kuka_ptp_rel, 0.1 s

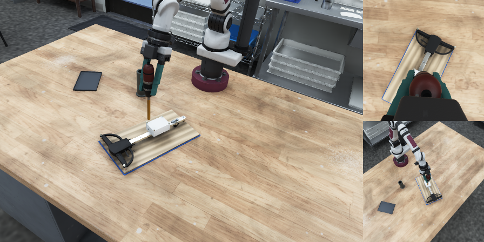R joints 4 19 105 -8 41 -15, 462 -23 968, 36 0 -93, -1 -100 -1, 32. Camera 1030 378 1448, -68 -33 -66, -50 86 8

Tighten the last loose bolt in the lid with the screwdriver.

PTP_REL {A1 0.13, A2 0.22, A3 0.47, A4 0.32, A5 -0.80, A6 0.00}
GRIP(22.4)
